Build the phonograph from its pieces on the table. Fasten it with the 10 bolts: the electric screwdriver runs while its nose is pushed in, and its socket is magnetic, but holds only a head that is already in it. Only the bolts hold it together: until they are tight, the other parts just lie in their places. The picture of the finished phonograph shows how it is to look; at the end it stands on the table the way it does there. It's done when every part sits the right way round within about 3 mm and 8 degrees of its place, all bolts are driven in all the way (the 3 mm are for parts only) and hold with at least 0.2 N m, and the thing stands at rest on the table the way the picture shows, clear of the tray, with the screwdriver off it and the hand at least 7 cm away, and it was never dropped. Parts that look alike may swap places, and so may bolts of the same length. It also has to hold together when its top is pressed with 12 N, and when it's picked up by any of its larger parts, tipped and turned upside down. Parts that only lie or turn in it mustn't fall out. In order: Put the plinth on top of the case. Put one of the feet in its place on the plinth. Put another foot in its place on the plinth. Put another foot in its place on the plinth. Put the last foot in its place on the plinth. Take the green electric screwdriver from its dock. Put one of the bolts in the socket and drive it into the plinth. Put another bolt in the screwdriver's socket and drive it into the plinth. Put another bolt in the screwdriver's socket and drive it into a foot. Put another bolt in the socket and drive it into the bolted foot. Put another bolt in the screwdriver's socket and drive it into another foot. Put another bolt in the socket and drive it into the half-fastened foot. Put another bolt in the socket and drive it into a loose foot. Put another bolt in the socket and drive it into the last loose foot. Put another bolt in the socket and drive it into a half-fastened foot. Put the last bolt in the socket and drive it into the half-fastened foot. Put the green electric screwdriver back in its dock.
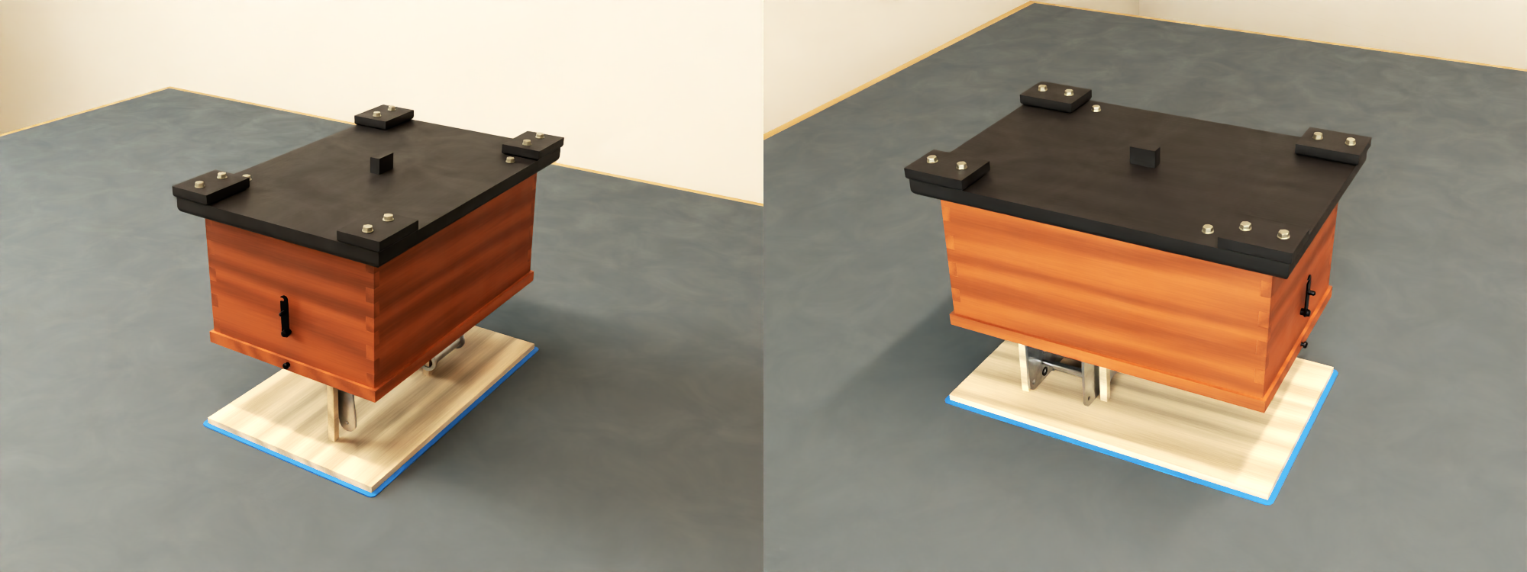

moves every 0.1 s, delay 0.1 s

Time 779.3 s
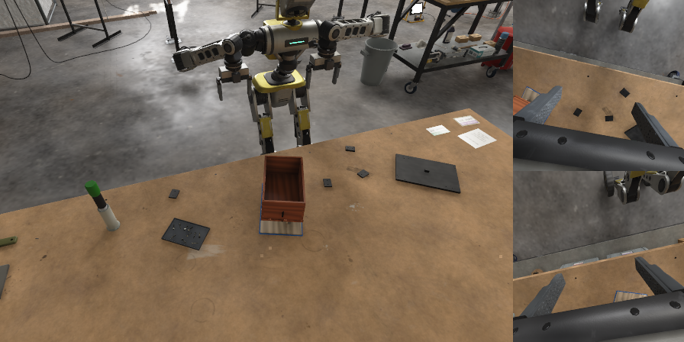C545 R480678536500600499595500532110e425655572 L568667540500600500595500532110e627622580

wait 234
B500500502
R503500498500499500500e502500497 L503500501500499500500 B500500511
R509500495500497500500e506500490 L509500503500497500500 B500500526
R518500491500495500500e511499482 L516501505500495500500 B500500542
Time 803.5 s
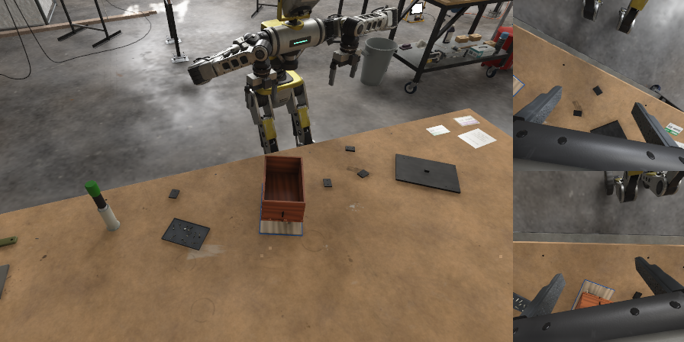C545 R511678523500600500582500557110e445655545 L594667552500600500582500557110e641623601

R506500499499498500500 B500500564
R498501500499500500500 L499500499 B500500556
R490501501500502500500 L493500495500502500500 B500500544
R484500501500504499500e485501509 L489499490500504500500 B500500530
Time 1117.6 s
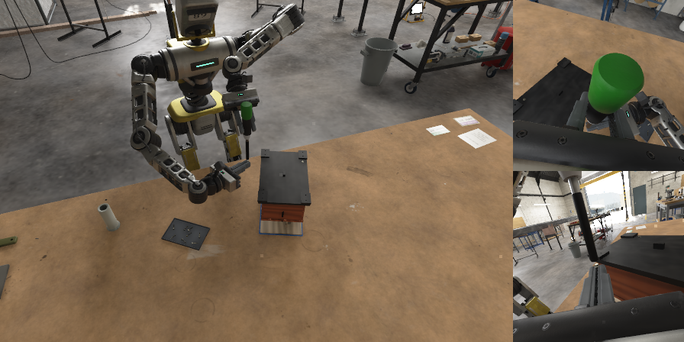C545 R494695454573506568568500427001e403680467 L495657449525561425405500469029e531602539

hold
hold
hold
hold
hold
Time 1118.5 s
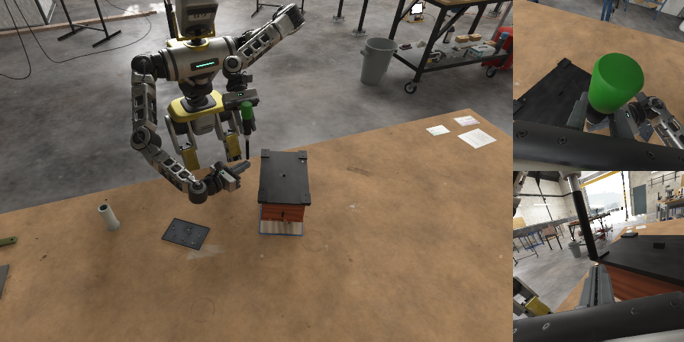C545 R494695454573506568568500427001e403681467 L495657450525561425405500469029e531602539

hold
hold
hold
hold
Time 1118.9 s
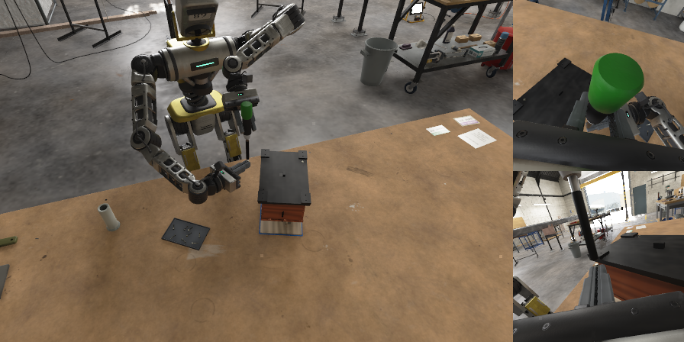C545 R494695454573506568568500427001e403681467 L495657450525561425405500469029e531602539

hold
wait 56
R500499500502500498500
R500499500504500496500
R501500501506500494500
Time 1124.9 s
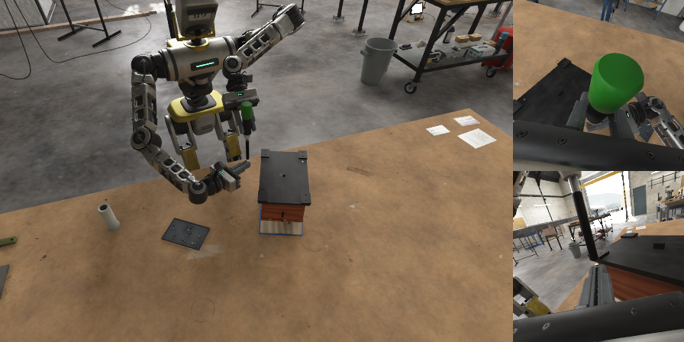C545 R494695454573505568568500427002e404681467 L495657450525561425405500469029e531602539

R501499501506500494500
R500499501504500496500
hold
hold
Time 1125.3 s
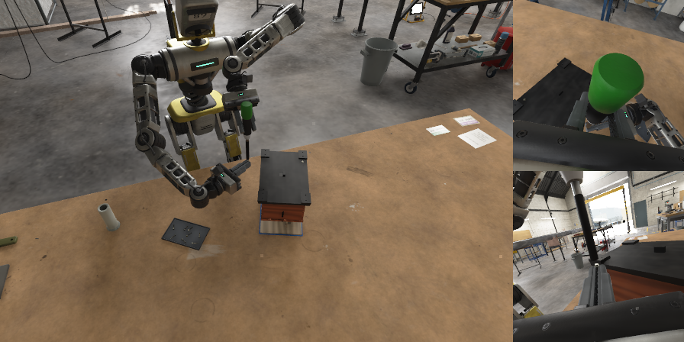C545 R495695455573494568568500427002e406683469 L495657450525561425405500469029e531602539

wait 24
L500500501
L501501501e498498501
L502503501
L500504501
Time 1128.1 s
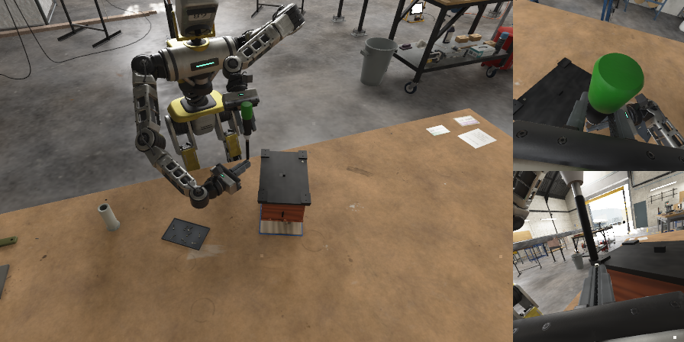C545 R495695455573494568568500427002e406683469 L496657450525561425405500469029e531602539

L500504500
L500503500
L500503500
L499504500
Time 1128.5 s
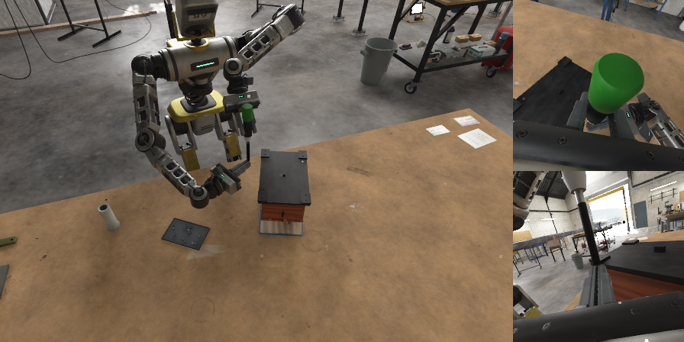C545 R495695455573494568568500427002e406683469 L496659450525561425405500469029e531602539

L499504500
L500505500
L500506500
L500506500
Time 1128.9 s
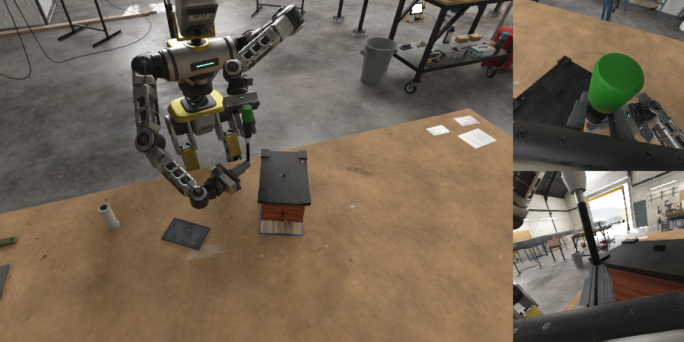C545 R494696454573494568568500427002e406683469 L496660450525561425405500469029e531603538

L500506500
hold
L500505500
L500505500
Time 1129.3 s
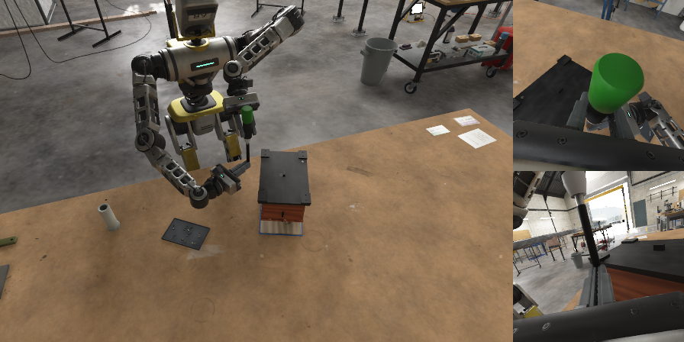C545 R495696454573495568568500427002e406683469 L496661450525561425405500469029e531603538

hold
hold
L499502500
L499498499
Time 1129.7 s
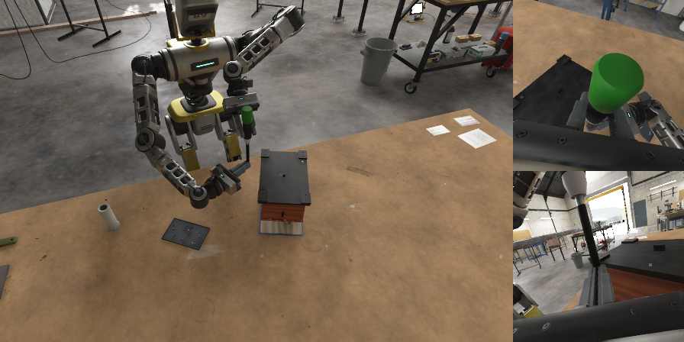C545 R495696454573495568568500427002e406683469 L496661450525561425405500469029e531603538

L500497499
L500498500
hold
L500500500
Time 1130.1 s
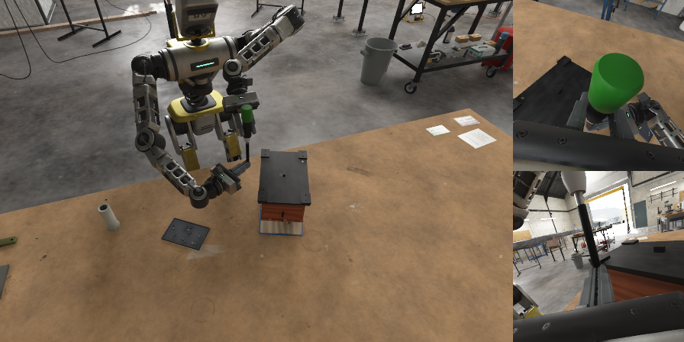C545 R495695454573494568568500427001e406683468 L495659449525561425405500469029e531603538

hold
hold
hold
hold
R500500500
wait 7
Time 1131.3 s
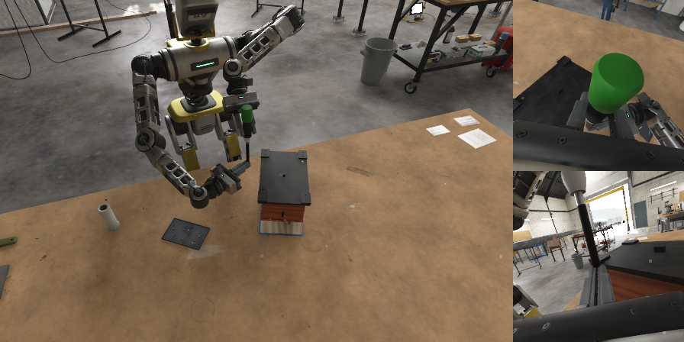C545 R495695454573494568568500427001e406683469 L495659449525561425405500469029e531603538

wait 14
R500500500500500500514
R500500500500500500508
hold
hold
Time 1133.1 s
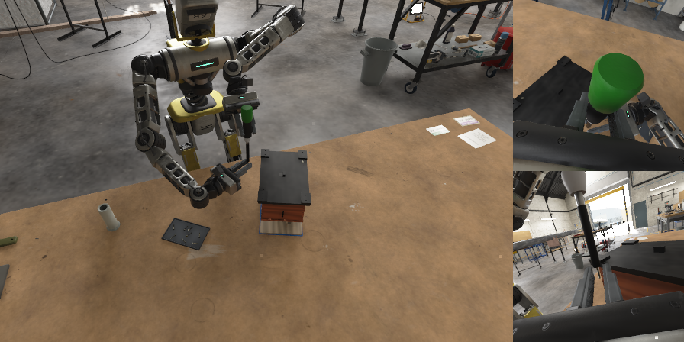C545 R495695454573494568568500427015e406683469 L495660449525561425405500469029e531603538

R499500500
R494500495 L500492500
R487501488500500501500 L501484499
R482507483502500511500 L507482488e498496502
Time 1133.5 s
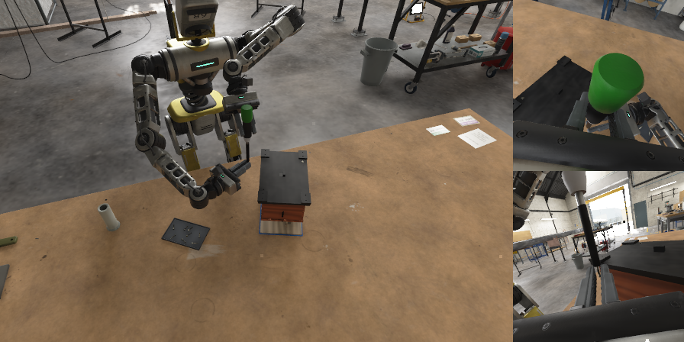C545 R494695454573494568568500427009e406683468 L495659449525561425405500469029e531603538

R481515481504500524500 L514486474
R482518480505501531500 L517490464
R482518482506503532500 L518493460
R482517484506506533500 L518495460
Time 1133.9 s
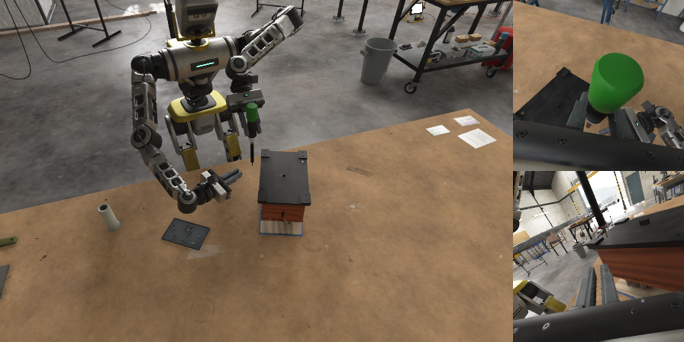C545 R486700445573512568564524427009e404677465 L500653439525562425405500469029e530604536

R483517484505508533500 L517496462
R485516485504509532500 L514497470
R486515486504511531500 L509498480
R486513486504513531500 L504498490
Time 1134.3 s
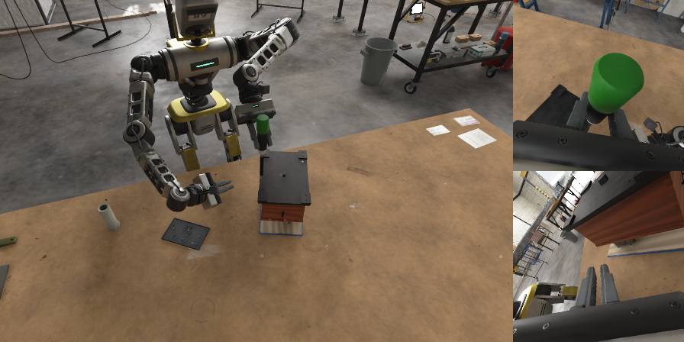C545 R478708438567541562535556425009e400671462 L508651423525562425405500469029e526611529

R485513486503515530500
R486512486502517529500
R486512486501518529500 L500499501
R486511486499520528500e496482496
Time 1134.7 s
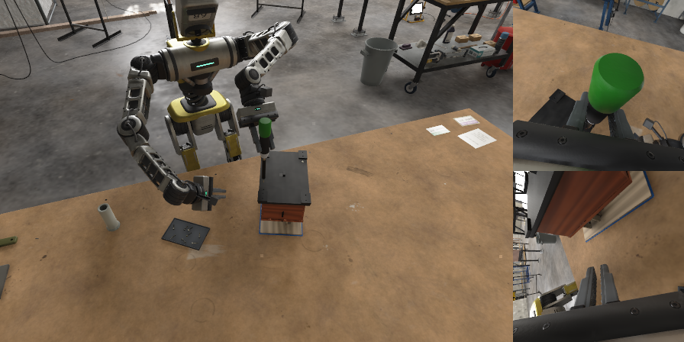C545 R472714432555566551489566426009e398664460 L509651421524561425405500469029e525613527

R486512486498521526500
R484512485498523524500
R484513485497524524500
R483512484495525523500
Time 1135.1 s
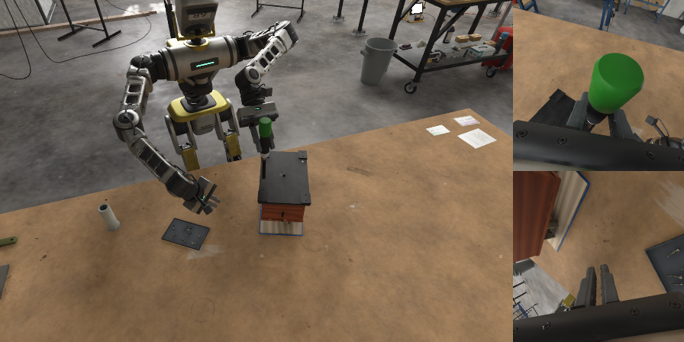C545 R465719426538586535443551436009e396658459 L509651421525561425405500469029e526612527

R483512483493525521500
R480513480492526520500
R478515478491526519500 L500499500
R479517478490524516500
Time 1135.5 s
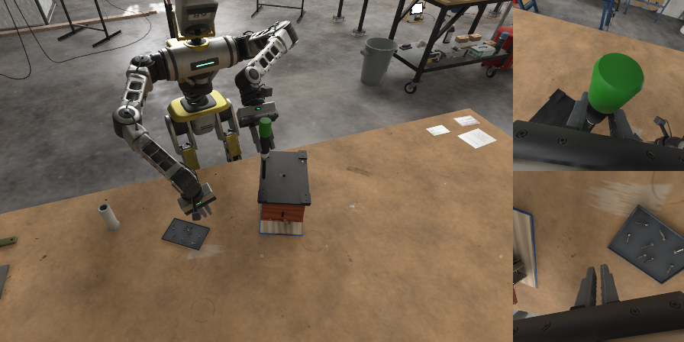C545 R457725418517597515410522462009e398654458 L509651421525561425405500469029e526612527

R482521482491521512500 L500500500
R489522490494513507500
R496520497497505503500
R500513500 L500499501
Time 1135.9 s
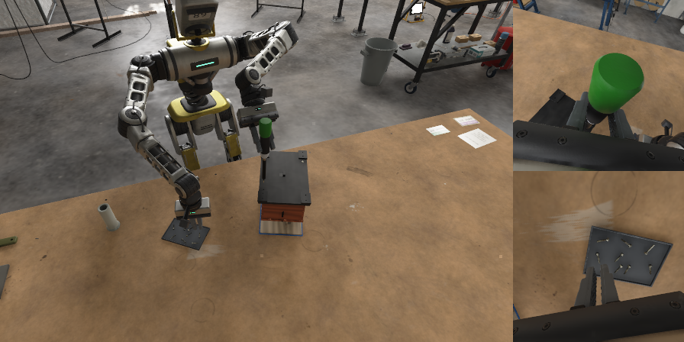C545 R450733410501600501401501489009e401655459 L509651420525561425405500469029e526612527

hold
hold
hold
hold
hold
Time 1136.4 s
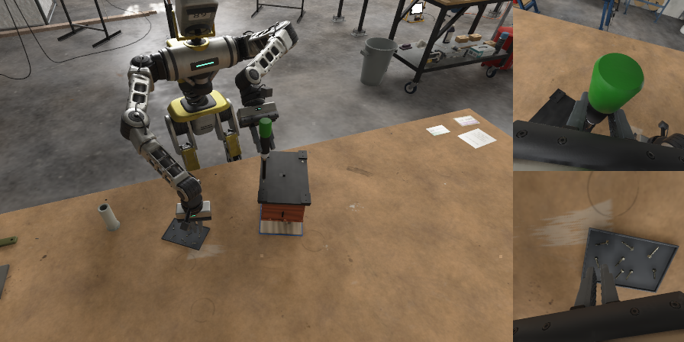C545 R450737410500600499401500490009e402657459 L509651421525561425405500469029e526612527

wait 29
R501503500 L500503500
R501510501 L500510499
R501513501 L500515499
R500511501 L499515500e498503499
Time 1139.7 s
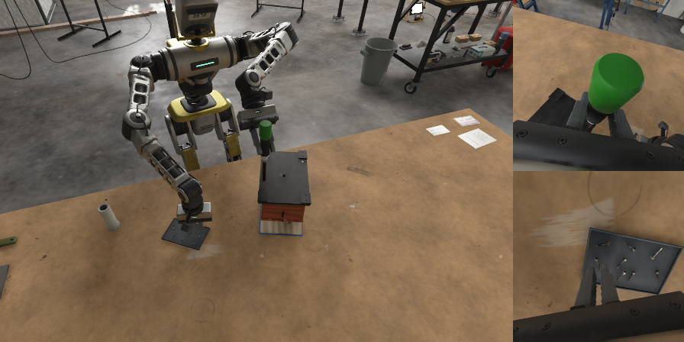C545 R450739411501600500401500490009e403658459 L509654420525561425405500469029e526613527

R500508501e504502501 L499511501
R499506500 L499506501
R500504499500499500500 L501505501
L501504500
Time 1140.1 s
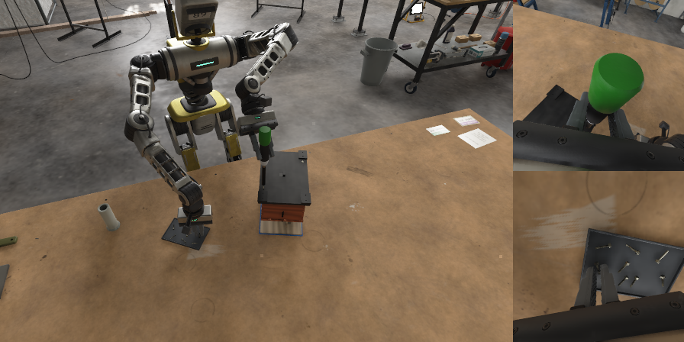C545 R450743411500600499401500490009e404660460 L509659420525561425405500469029e526614526

L500501500
L500501500
L500501500
L500501500
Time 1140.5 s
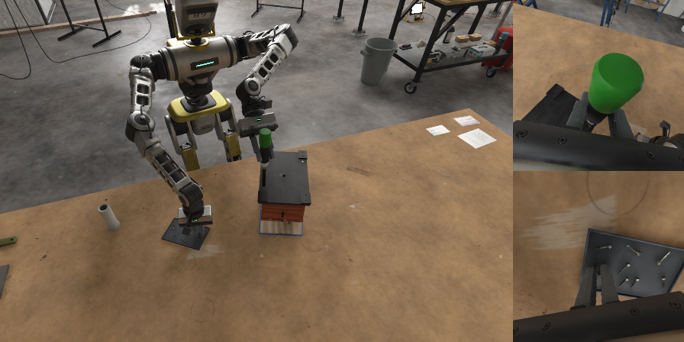C545 R450743411500600500401500489009e405660460 L509660420525561425405500469029e526614526

L499501500
hold
hold
hold
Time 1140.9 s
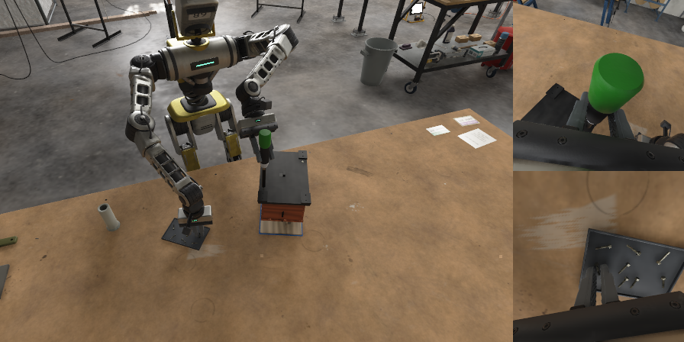C545 R450743411500600500401500489009e405660460 L509661420525562425405500469029e526615526

hold
hold
hold
hold
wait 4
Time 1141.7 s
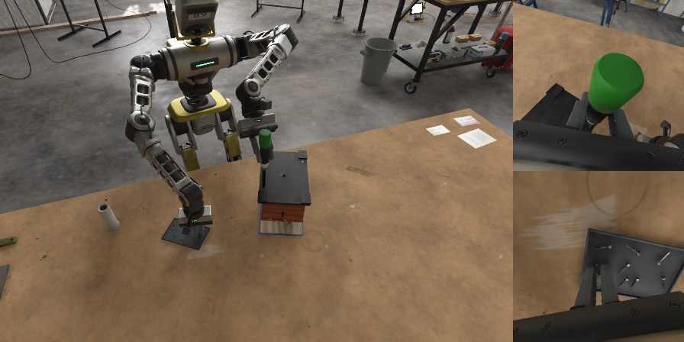C545 R450743411500600500401500489009e405660460 L509661420525562425405500469029e526615526

hold
hold
R500500500500500500497
L500501500
L500503500
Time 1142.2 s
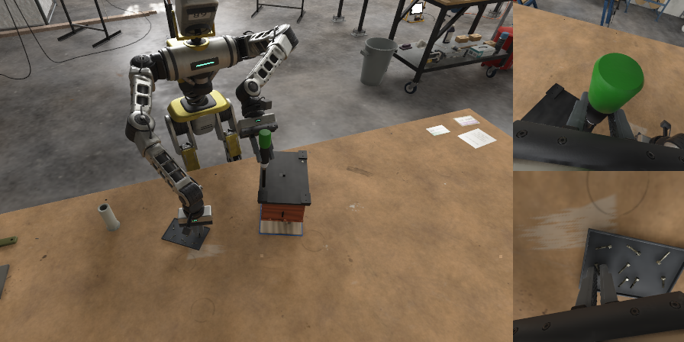C545 R450743411500600500401500489002e405660460 L509661420525561425405500469029e526615526

R500500500500500500497 L500504500
L500503500
L500503500
R500500501500500500505 L500503501
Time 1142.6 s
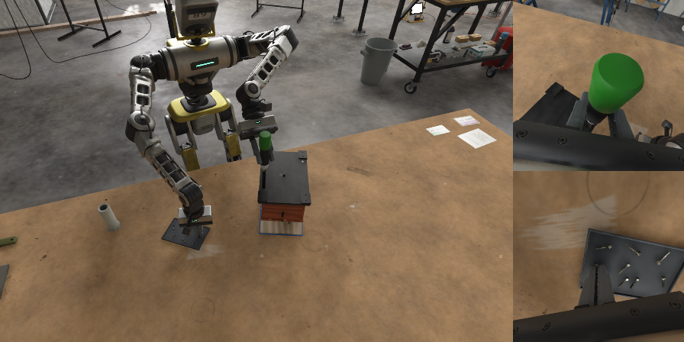C545 R450743411500600500401500489001e405660460 L509663420525562425405500469029e526615525

hold
L500501500
hold
L500501500
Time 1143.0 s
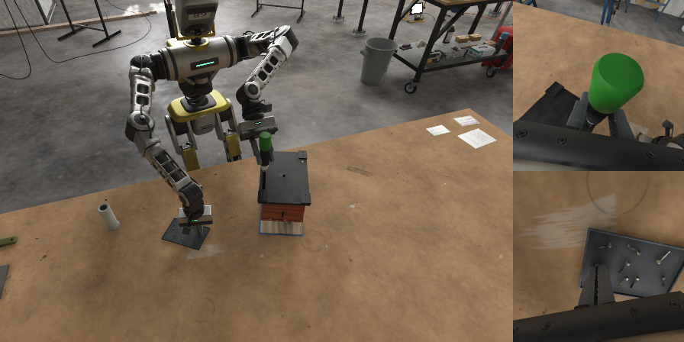C545 R450743411500600500401500489002e405660460 L509663420525561425405500469029e526616525

hold
hold
hold
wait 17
R500492500 L500502500
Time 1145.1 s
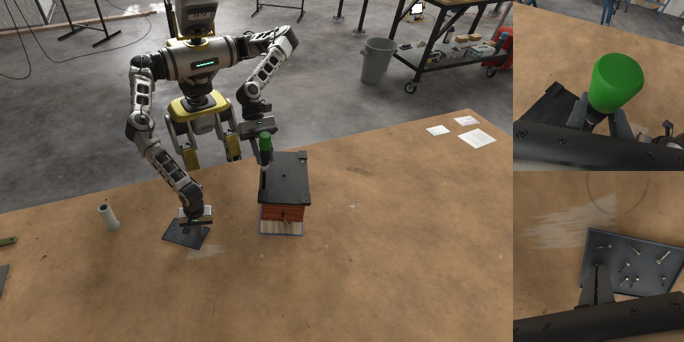C545 R450743411500600500401500489002e405660460 L509663420525561425405500469029e526616525

R501482500 L500504500
R504478503502497498500 L500505500
R507480508504492496500 L500506499
R511484511505488493500 L500505499500500500500
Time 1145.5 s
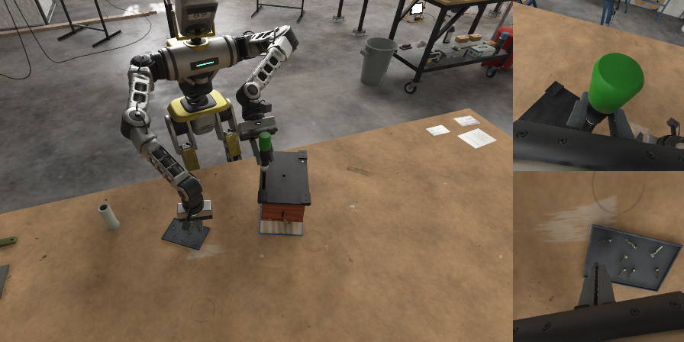C545 R451736412502600502401502486002e403657459 L509664421525561425405500469029e526616525

R514488512506486492500
R515490513506485491500 L501504499
R514490513506485491500 L501505499
R512491512505485490500
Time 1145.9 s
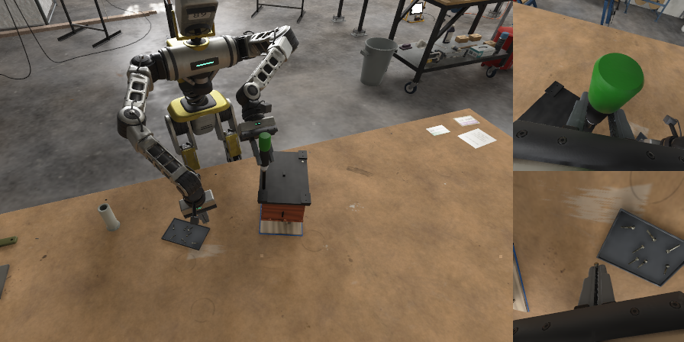C545 R457730418513598511408516466002e400655459 L509664421525561425405500469029e526616525

R511492511505485490500
R511493511505485490500
R511492510504486489500
R511492510503486488500
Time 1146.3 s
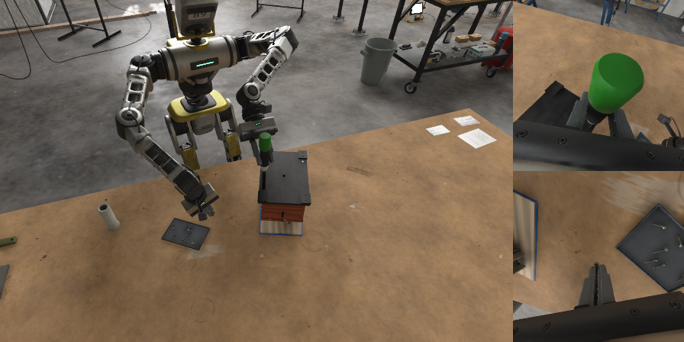C545 R462726423524594523421533447002e399656459 L509664421525561425405500469029e526616525

R510492510503486488500
R510493510503486488500
R510493509502487488500 L501505499
R510492509502487487500
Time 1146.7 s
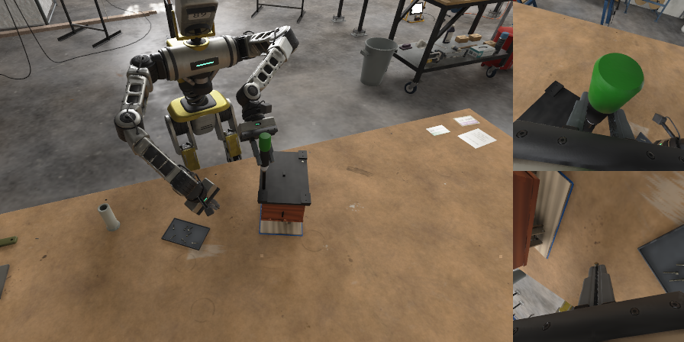C545 R466723427535588533442548434002e397658459 L509664421525561425405500469029e526616525

R509492509502487487500
R509492509501488487500
R509493509500488486500 L501505499
R509493508500488486500
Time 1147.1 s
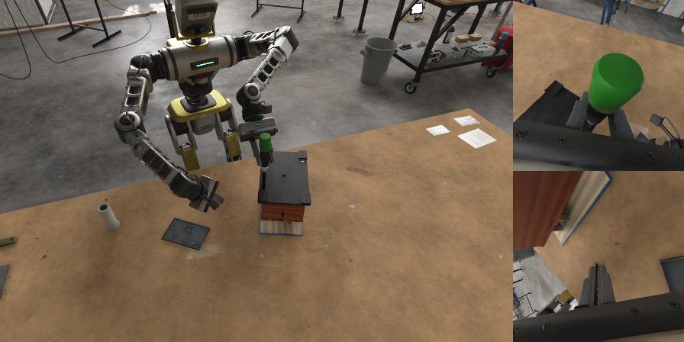C545 R471719431545579541466558426002e397661459 L509664421525561425405500469029e526616525

R509492508500489486500
R509493508500489485500 L500505498
R508493508500490485500
R508493508499490485500
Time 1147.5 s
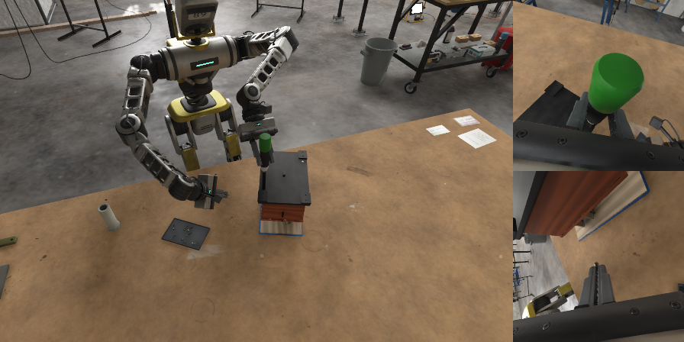C545 R474715435553569550493562422002e397664460 L509665421525561425405500469029e526616525

R509492508499490484500
R509492508499491484500
R509493508498492484500
R509492508498492484500 L501505499
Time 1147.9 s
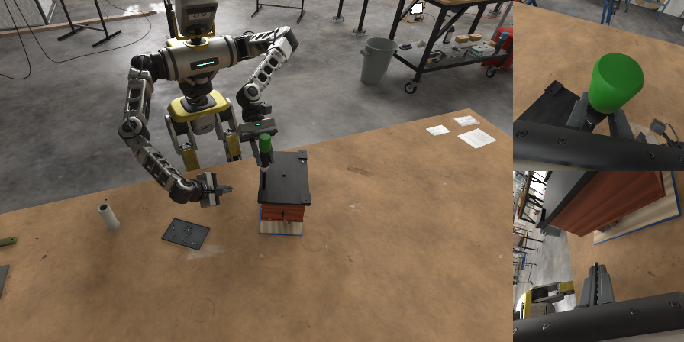C545 R478712439561556556519559421002e398667461 L509665421525561425405500469029e526616525

R509492508498492484500
R509491508498493483500
R509491509497493483500
R510490509497494483500
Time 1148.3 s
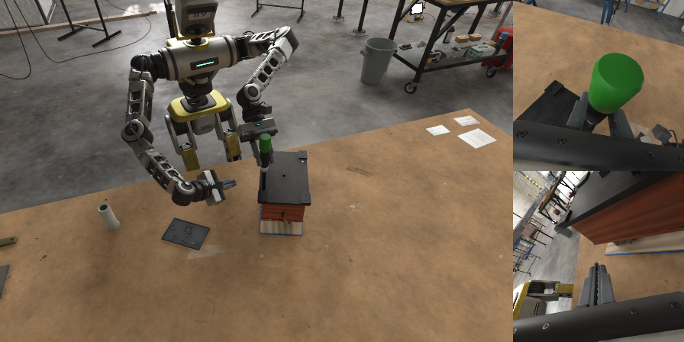C545 R482708443566542562542548423002e399671462 L509665421525561425405500469029e526616525

R510490509497495483500
R510489509497495482500 L500505499
R511489510497496482500
R512488511497496483500
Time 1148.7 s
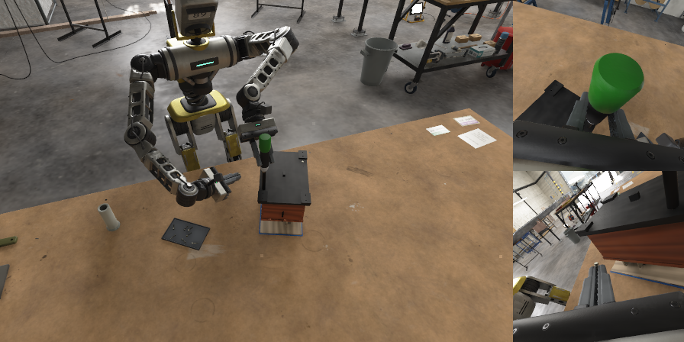C545 R486703447570527566559530425002e401675464 L509665421525561425405500469029e526617525

R512488511497497483500
R512487511497498483500 L500505499
R512488511497498484500
R510490508497499487500
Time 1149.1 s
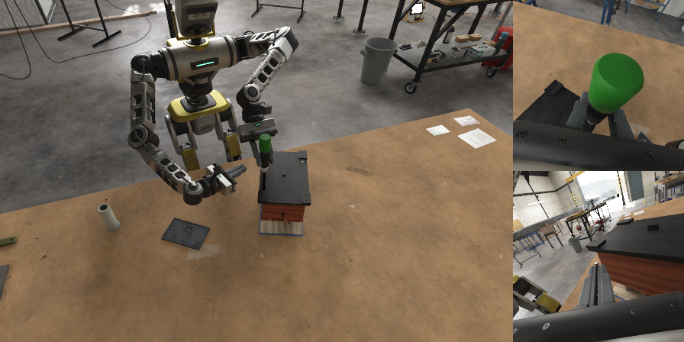C545 R492697452573512568567510426002e402679466 L509665421525561425405500469029e526617525

R507494505498499491500 L500505499
R503498503
R501499501500500499500
R500500499
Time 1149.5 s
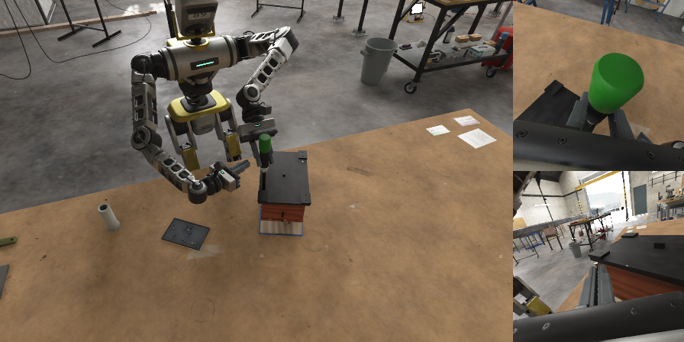C545 R494695454573506568569500427002e404681467 L509665421525561425405500469029e526617525

L500505499
hold
hold
hold
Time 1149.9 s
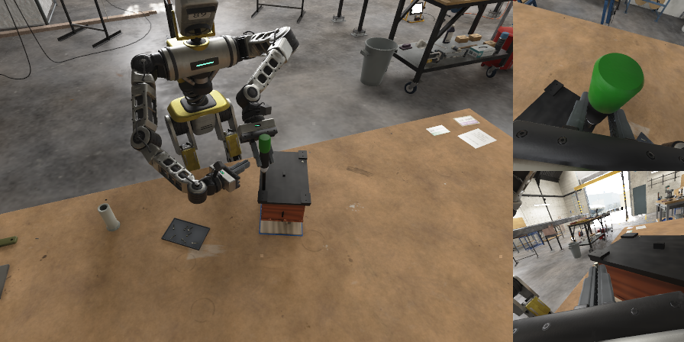C545 R494695454573506568568500427002e403681467 L509666421525561425405500469029e526617525

R501501500 L501505499
L500505499
hold
hold
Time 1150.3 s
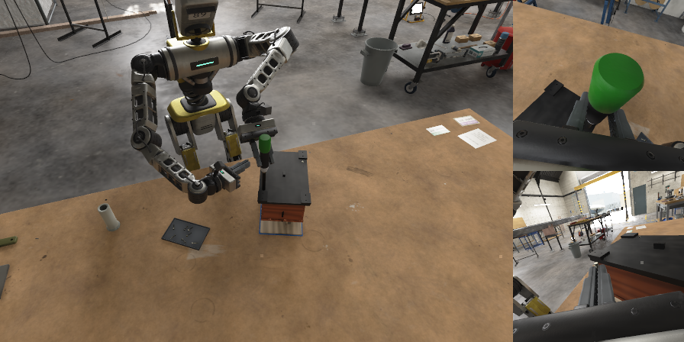C545 R494695454573506568568500427002e404681467 L509666421525561425405500469029e526617525

hold
hold
hold
hold
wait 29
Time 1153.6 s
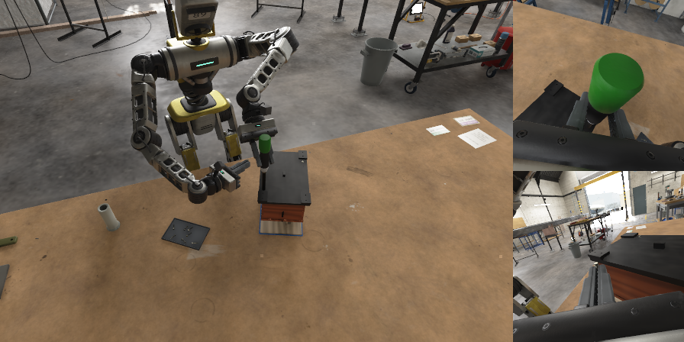C545 R494695454573506568568500427002e404681467 L509666421525561425405500469029e526617525

hold
hold
hold
hold
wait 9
